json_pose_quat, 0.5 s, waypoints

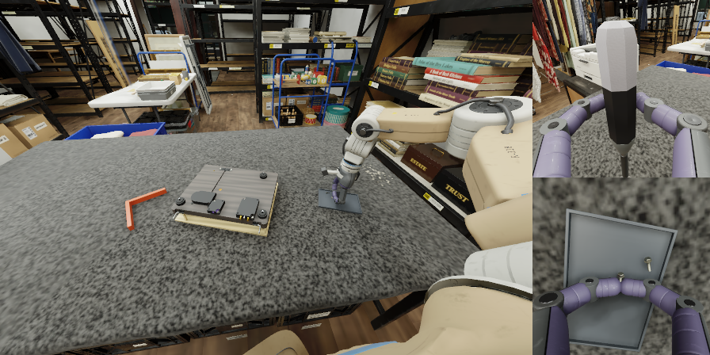R 410 -487 761, 6 7 -100, 84 -54 1, 0, tips 0 -8 129, 0 6 130. L 558 516 1048, 90 42 -10, 42 -91 -1, 25, tips 0 20 145, 0 -21 146. Base. Head -28 39. Camera 112 -40 1249, 69 -36 -63, -46 -89 0
{"right": {"position": [0.410, -0.487, 0.761], "rotation": [0.017, -0.877, -0.479, -0.041], "gripper": 0.000, "thumb": [0.000, -0.008, 0.129], "index": [0.000, 0.006, 0.130]}, "left": {"position": [0.558, 0.516, 1.048], "rotation": [0.148, -0.726, -0.154, -0.654], "gripper": 0.025, "thumb": [0.000, 0.020, 0.145], "index": [0.000, -0.021, 0.146]}, "base": [0.000, 0.000, 0.000], "head": [-0.482, 0.681]}

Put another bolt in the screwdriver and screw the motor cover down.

{"right": {"position": [0.409, -0.488, 0.775], "rotation": [0.013, -0.877, -0.478, -0.042], "thumb": [0.000, -0.005, 0.128], "index": [0.000, 0.002, 0.128]}, "left": {"position": [0.558, 0.516, 1.049], "rotation": [0.145, -0.725, -0.150, -0.656], "gripper": 0.011, "thumb": [0.000, -0.009, 0.131], "index": [0.000, 0.023, 0.119]}}
